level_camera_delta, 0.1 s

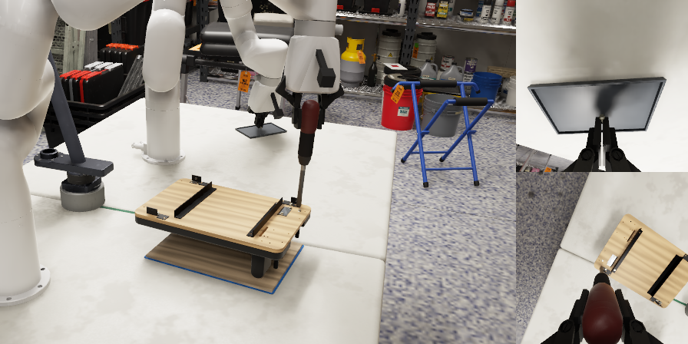R 115 318 998, 0 99 -16, -98 -2 -18, 34. L 36 571 1724, -14 96 24, -87 0 -50, 2. Camera 610, 2 40 91, 100 -5 0

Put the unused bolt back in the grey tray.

R500501500500500501466 L500506500500500500498
